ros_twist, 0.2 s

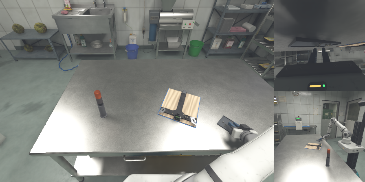R 458 -432 29, 88 -10 -47, 12 99 0, 17. Base. Head 0 43. Camera 6 151 731, 73 1 -69, 1 -100 0

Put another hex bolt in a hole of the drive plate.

twist: {linear: {x: 0.000, y: 0.000, z: 0.000}, angular: {x: 0.00, y: 0.00, z: 0.00}}
gripper: {position: 0.017}
cmd_vel: {linear: {x: 0.000, y: 0.000}, angular: {z: 0.00}}
head: {pan: 0.00, tilt: 0.00}
